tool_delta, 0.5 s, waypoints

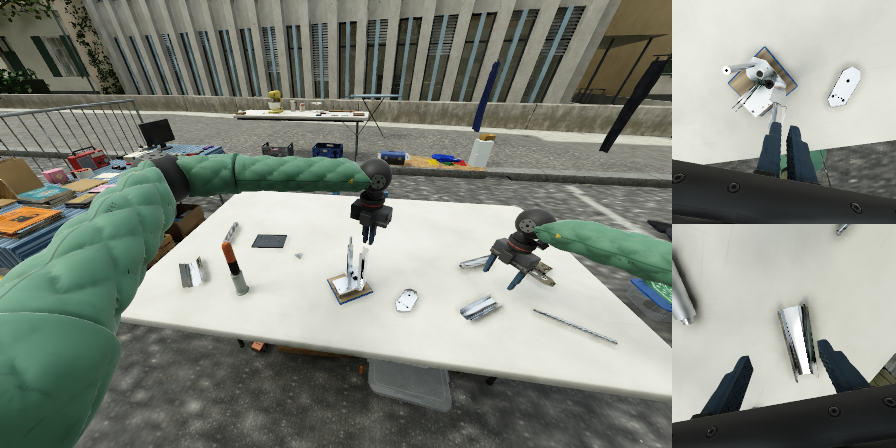R 535 563 513, -12 99 -4, 41 1 -91, 74. L 99 432 549, 0 100 -1, 86 0 -50, 8. Base. Camera 676, 0 56 83, 100 0 0

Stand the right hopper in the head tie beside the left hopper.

R509505510500506500500 L500499500500500500501 B500500500
